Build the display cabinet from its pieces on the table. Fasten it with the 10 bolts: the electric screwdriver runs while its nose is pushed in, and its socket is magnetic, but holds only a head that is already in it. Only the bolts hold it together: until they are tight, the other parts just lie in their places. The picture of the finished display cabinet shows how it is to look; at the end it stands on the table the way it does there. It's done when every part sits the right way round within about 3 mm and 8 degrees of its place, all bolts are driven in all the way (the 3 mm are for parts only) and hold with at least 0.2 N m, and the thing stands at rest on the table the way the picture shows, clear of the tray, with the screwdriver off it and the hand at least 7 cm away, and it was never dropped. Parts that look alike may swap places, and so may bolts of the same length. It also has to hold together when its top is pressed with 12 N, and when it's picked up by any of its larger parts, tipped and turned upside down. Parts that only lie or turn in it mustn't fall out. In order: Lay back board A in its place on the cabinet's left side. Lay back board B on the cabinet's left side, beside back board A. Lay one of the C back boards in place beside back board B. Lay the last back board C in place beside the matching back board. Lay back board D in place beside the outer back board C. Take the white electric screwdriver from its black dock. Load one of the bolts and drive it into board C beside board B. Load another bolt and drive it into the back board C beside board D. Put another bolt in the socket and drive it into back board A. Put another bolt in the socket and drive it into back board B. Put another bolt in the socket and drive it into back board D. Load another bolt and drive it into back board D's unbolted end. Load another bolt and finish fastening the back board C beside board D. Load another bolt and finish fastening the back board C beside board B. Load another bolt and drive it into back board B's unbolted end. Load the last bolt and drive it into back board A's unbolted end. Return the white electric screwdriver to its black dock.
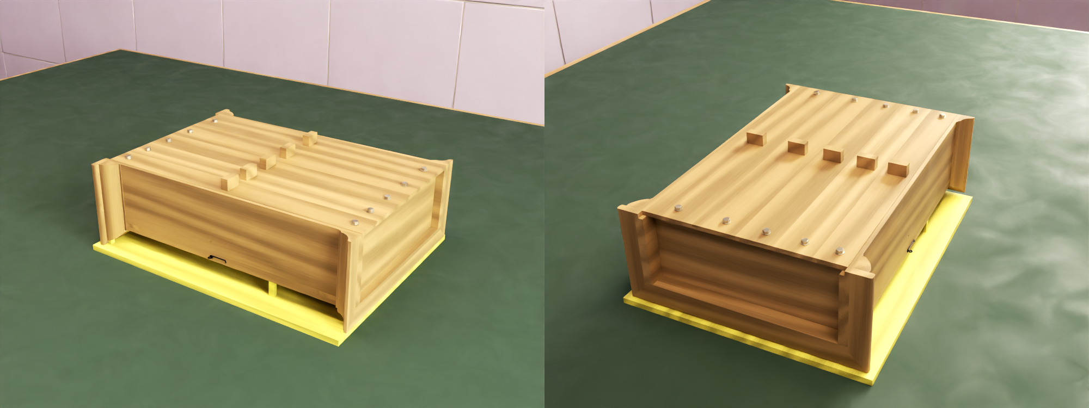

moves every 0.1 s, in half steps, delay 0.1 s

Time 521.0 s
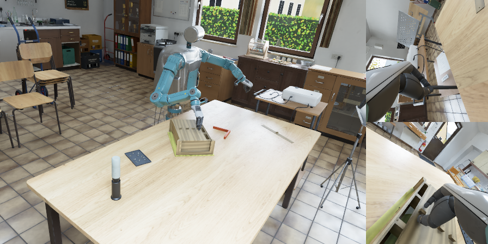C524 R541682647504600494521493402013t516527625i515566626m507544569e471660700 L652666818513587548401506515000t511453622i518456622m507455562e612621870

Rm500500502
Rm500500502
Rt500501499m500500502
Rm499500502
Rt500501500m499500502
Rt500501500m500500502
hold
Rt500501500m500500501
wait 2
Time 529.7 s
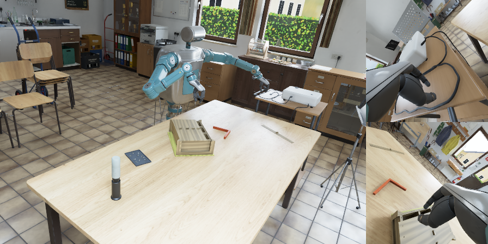C524 R531649680502600500577498436010t515529624i515564626m506543574e453641692 L707675854510599510406506533011t515472624i515435625m507456575e616613888

B499507425
B499507423
B499507422
B498507422
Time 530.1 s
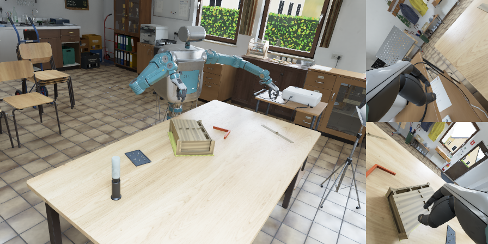C524 R501649679502600499559498420010t515529624i515564626m506543574e427641710 L713675807512599507417506555011t515472624i515435625m507456575e632613861

B498507424
B499507426
B499507430
B499506434
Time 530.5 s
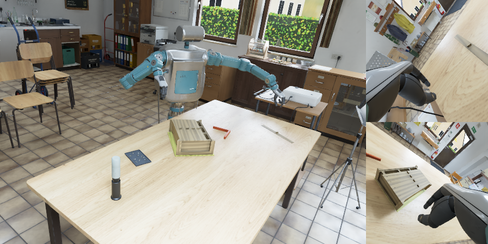C524 R472649686502600499539498408010t515529624i515564626m506543574e408641733 L708675760513599504431506573011t515472624i515435625m507456575e642613832

B499505440
B499505447
B499504454
B499504462
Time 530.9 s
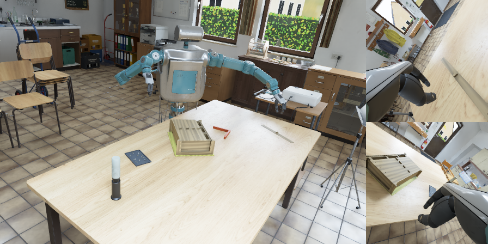C524 R452649694501600499523498403010t515529624i515564626m506543574e397641752 L697675728514599502445506583011t515472624i515435625m507456575e644613809

B499503471
B500502481
B500501490
hold
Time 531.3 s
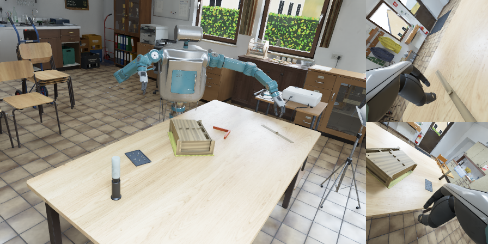C524 R445649699501600499516498401010t515529624i515564626m506543574e394641759 L692675716514599501450506587011t515472624i515435625m507456575e645613801

hold
hold
hold
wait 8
R500510500e491498501 L500512500e500522500
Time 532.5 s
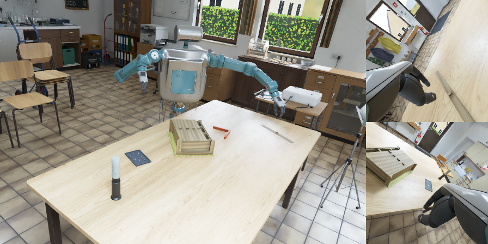C524 R445649699501600499516498401010t515529624i515564626m506543574e394641759 L692675716514599501450506587011t515472624i515435625m507456575e645613801

R501528498e482502503 L500528500e499548502
R501538498e479508501 L500540500e499562502
R500534500e479506501 L501534498e499558504
R499520502e480494502 L500520500e499544504
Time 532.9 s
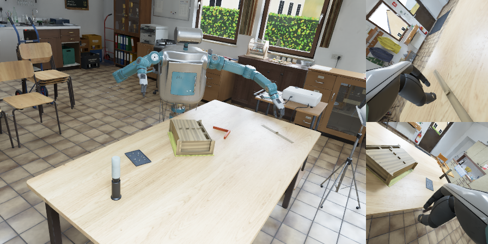C524 R445655698501600499516499401010t515529624i515564626m506543574e389642760 L692682716514599501450506587011t515472624i515435625m507456575e644625802

Re486484504 L500502500
Le497510501
hold
R500502500
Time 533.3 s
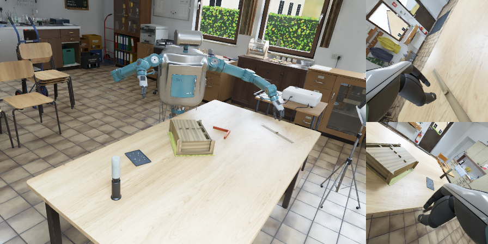C524 R445657699501600499516498401010t515529624i515564626m506543574e388640760 L692682716514599501451507587011t515472624i515435625m507456575e644628802

hold
hold
hold
L500504500
L496520499
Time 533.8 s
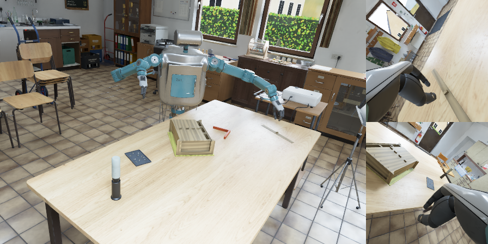C524 R445657699501600499516498401010t515529624i515564626m506543574e388640760 L692683716514599501451506587011t515472624i515435625m507456575e644628802

L492538498
L492554493500502500500
L492562491
L494554492502502501500
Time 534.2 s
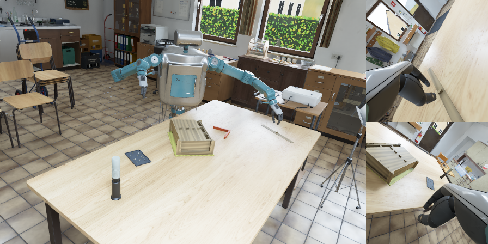C524 R445657699501600499516499401010t515529624i515564626m506543574e388640760 L690693715514599501451506587011t515472624i515435625m507456575e643633800

L496538494
L497518497
hold
hold
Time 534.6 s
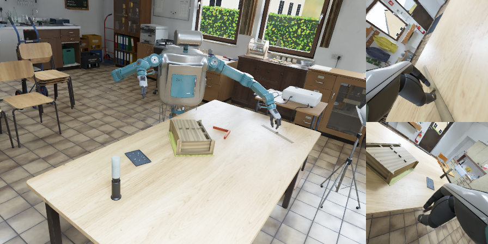C524 R445657699501600499516498401010t515529624i515564626m506543574e388640760 L690698714514599502452505587011t515472624i515435625m507456575e642636798

L500500500
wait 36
L504502499
L509504497
L510504495
L509504497
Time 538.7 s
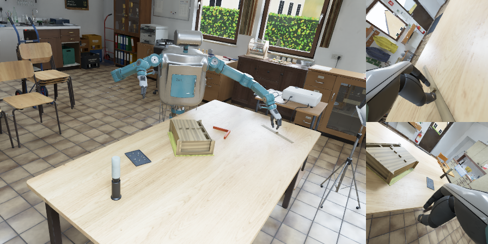C524 R445657699501600499516498401010t515529624i515564626m506543574e388641760 L691699713514599502452505587011t515472624i515435625m507456575e641636796

L509504497
L510504495
L509504497499500497500
L509506497
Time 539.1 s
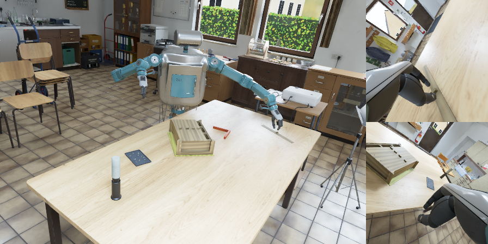C524 R445657699501600499516499401010t515529624i515564626m506543574e388640760 L693700713514599501452506587011t515472624i515435625m507456575e640637794

L509508497
L508508496
L508508496
L509508499
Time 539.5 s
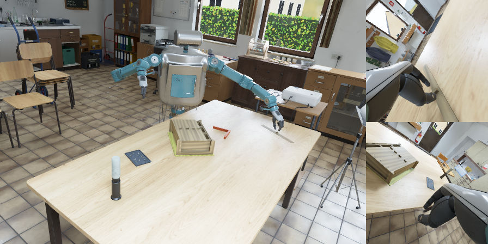C524 R445657699501600499516498401010t515529624i515564626m506543574e388640760 L695702712515599501452506587011t515472624i515435625m507456575e639639791

L507508498
L504508499
L503510499
L500512500
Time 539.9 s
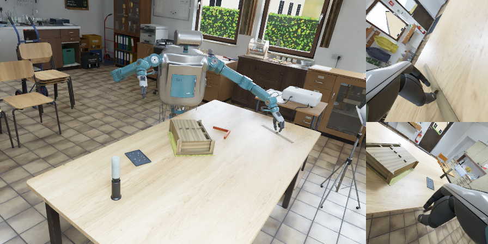C524 R445657699501600499516498401010t515529624i515564626m506543574e388640760 L696704712515599501452506587011t515472624i515435625m507456575e638640789

L500510500
L502508501
L503506499
L502506501
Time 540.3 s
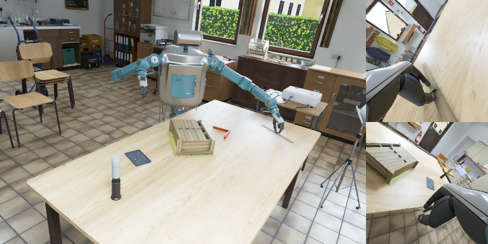C524 R445657699501600499516498401010t515529624i515564626m506543574e388640760 L697705712515599501452506587011t515472624i515435625m507456575e638641788

L500506500
L500506500
L497506501
L500500500
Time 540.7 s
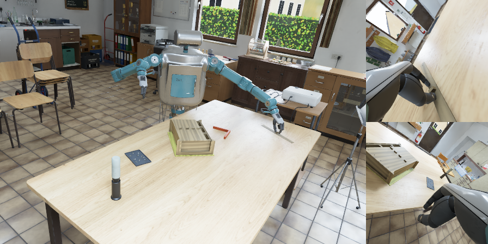C524 R445657699501600499516498401010t515529624i515564626m506543574e388640760 L696706712515599501452507587011t514472624i515435625m507456575e637641788

Lt501500500
L500500500
hold
hold
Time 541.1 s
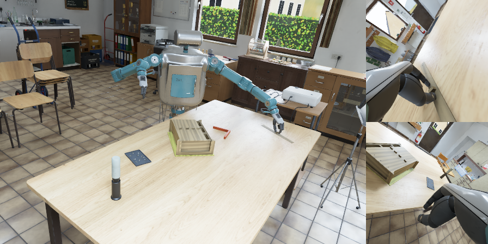C524 R445657699501600499516498401010t515529624i515564626m506543574e388641760 L697706712515599501452506587011t515471624i515435625m507456575e637641788

hold
hold
hold
hold
L500498500
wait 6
L496502499t500499500
Lt500495500i500503500
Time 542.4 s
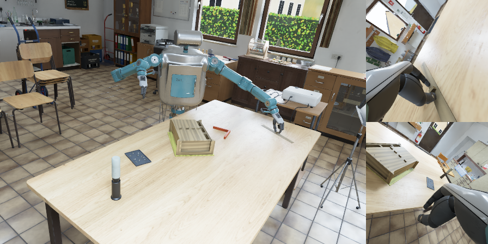C524 R445657699501600499516498401010t515529624i515564626m506543574e388640760 L696706712515599501452506587011t515471624i515435625m507456575e638641789

hold
Lt500496500i500503500
Lt500496500i500504500
Lt500496500
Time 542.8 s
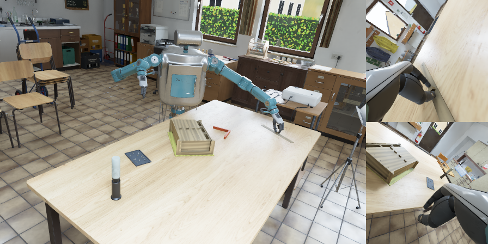C524 R445657699501600499516498401010t515529624i515564626m506543574e388640760 L696706712515599501452506587004t515467624i515438625m507456575e638641789

Lt500496500i501504500
Lt500496500i501504500
Lt500496500
Lt500499500i499500500
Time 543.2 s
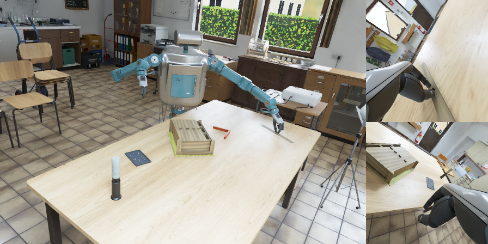C524 R445657699501600499516498401010t515529624i515564626m506543574e388640760 L696706712515599501452506587000t515463625i516442625m507456575e638641789

Lt500496498i500504498m500500499
L500500500t500492497i501508497m500500497
Lt501490496i502509496
Lm500500497
Li501508497m500500497
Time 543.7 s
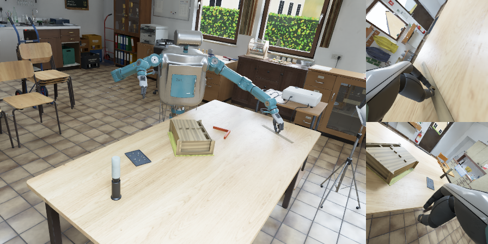C524 R445657699501600499516498401010t515529624i515564626m506543574e388641760 L696706712515599501452506587000t515461624i516443624m507456572e638641789

Lm500500497
Lm500500497
Lm500500497
Lm500500497
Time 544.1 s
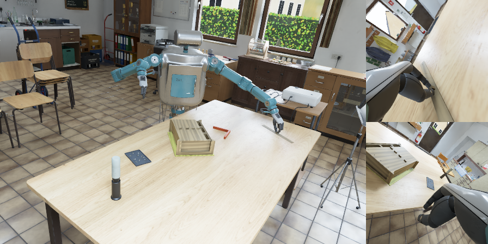C524 R445657699501600499516498401010t515529624i515564626m506543574e388640760 L696706712515599501452506587000t515461624i516443624m507456568e638641789

Lm500500497
Lm500500497
Lm500500497
L498490499m500499498
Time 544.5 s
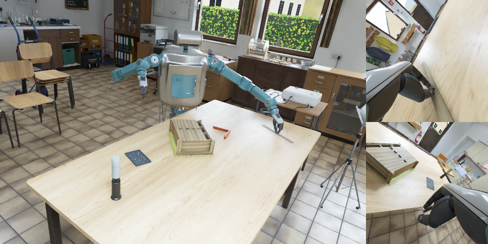C524 R445657699501600499516498401010t515529624i515564626m506543574e388640760 L696706712515599501452506587000t515461624i516443624m507456564e638641789

L496466499
L484450492500502500500
L452450480500504500500
L422462468500504500500
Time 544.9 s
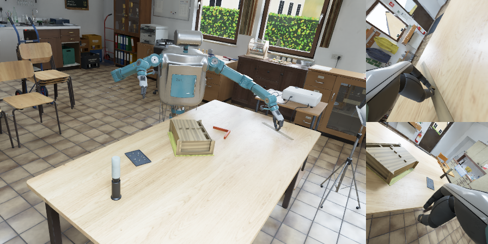C524 R445657699501600499516498401010t515529624i515564626m506543574e388640760 L691697709515599500453507588000t515461624i516443625m507455563e640637793

L411474464502506501500
L410482460501506503500
L409484457499506502500
L406484454500506500500
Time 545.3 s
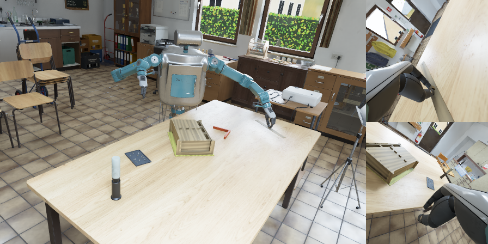C524 R445657699501600499516499401010t515529624i515564626m506543574e388641760 L671693701515599500457506590000t515461624i516443624m507455563e640638793

L404484454500506500500
L406486454500506500500
L406486459500506500500
L407484461499506502500e485510463
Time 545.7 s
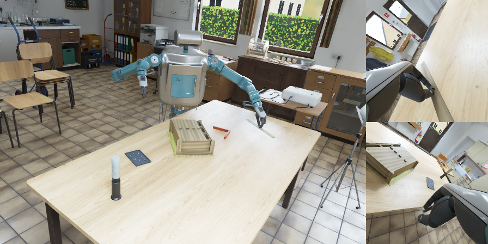C524 R445657699501600499516499401010t515529624i515564626m506543574e388640760 L651690692515599500461506592000t515461624i516443624m507455563e637642787

L407482461499506502500
L407482461502506501500
L409486462502506501500
L411486462500506500500
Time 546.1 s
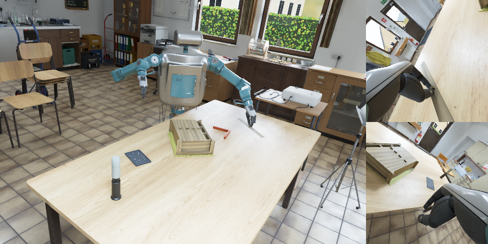C524 R445657699501600499516499401010t515529624i515564626m506543574e388641760 L630686684514599500465505593000t515461624i516443624m507455563e631645777

L411486462500506500500
L410484460500506500500
L409484457500506500500
L407482457500506500500
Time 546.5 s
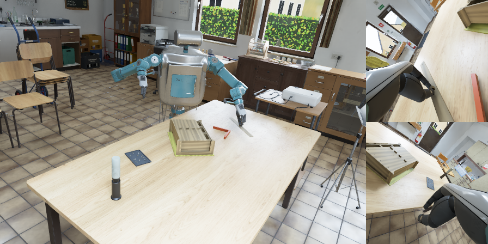C524 R445657699501600499516499401010t515529624i515564626m506543574e388641760 L611683675515599499469506595000t515461624i516443624m507455563e622647766

L408482459500504500500e451496444
L407482461500504500500
L407484463500506500500
L405484462498506499500
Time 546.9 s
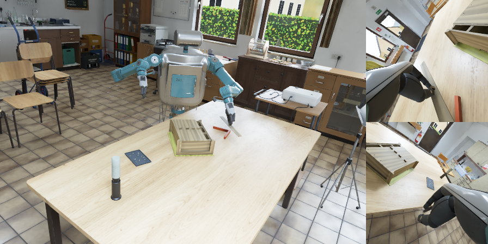C524 R445657699501600499516499401010t515529624i515564626m506543574e388641760 L590679667515599499472505596000t515461624i516443624m507455563e610646754

L409484462498506499500
L410480460500506500500
L409476455500506500500
L406476454500506500500
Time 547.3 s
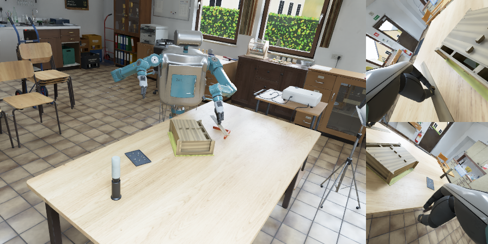C524 R445657699501600499516499401010t515529624i515564626m506543574e388641760 L571675658515599498477505597000t515461624i516443624m507455563e595643744

L407482457499506502500e420462461
L414490459497506501500
L428502468498504499500
L448516479
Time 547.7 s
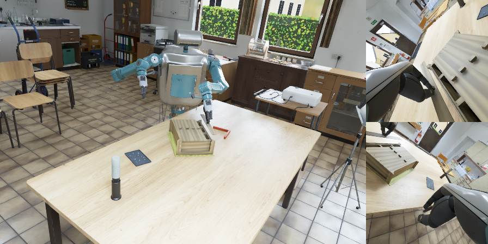C524 R445657699501600499516499401010t515529624i515564626m506543574e388640760 L552673649514599498480505598000t515461624i516443624m507455563e577636737

L474524489498502499500e477492494
L493524496
hold
Lt501492498
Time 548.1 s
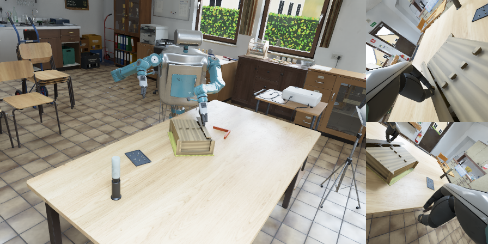C524 R445657699501600499516498401010t515529624i515564626m506543574e388640760 L549677648515599497481506598000t515461624i516443624m507455563e574635736

hold
L500500500
hold
hold
hold
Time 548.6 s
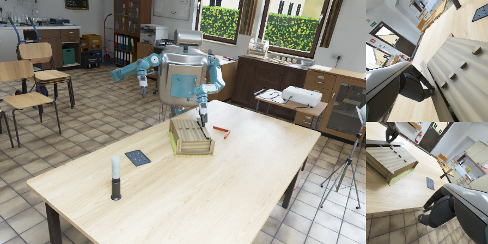C524 R445657699501600499516498401010t515529624i515564626m506543574e388640760 L549677648515599497481506598000t515461624i516443624m507455563e574635736

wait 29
Lt501491497
hold
hold
hold
hold
hold
hold
hold
hold
hold
hold
hold
hold
hold
hold
hold
hold
hold
hold
hold
hold
hold
hold
hold
hold
hold
hold
Li501508498
hold
hold
hold
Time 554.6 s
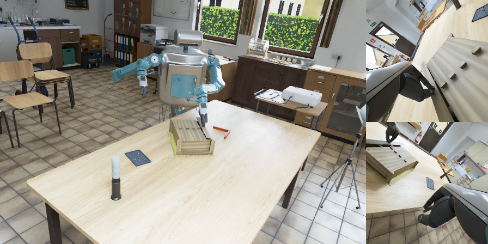C524 R445657699501600499516498401010t515529624i515564626m506543574e388640760 L549677648515599497481506598000t515461624i516443625m507455563e574635736

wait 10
L500502500i501509497
L499506502500498500500
L499510504499496502500
L498510506
